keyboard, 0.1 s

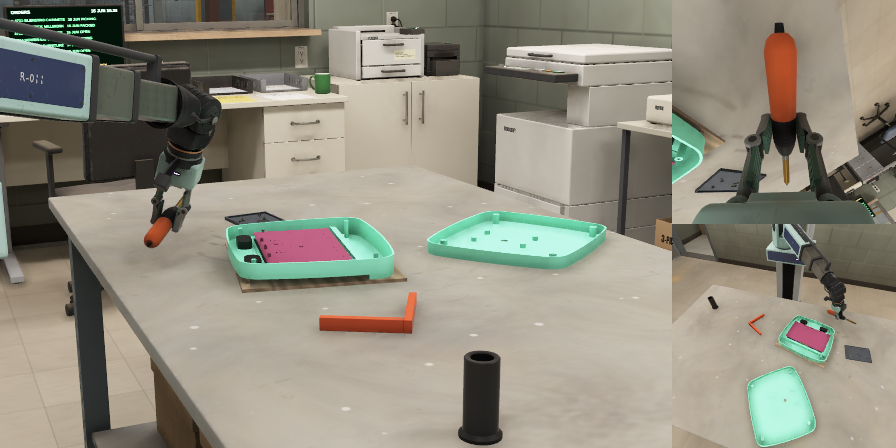R -317 409 1762, -30 92 25, -94 -34 10, 29. Base. Camera 473, 0 23 97, 100 1 0

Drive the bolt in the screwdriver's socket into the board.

> d5 r4 s1 i1 e5 j4 x10
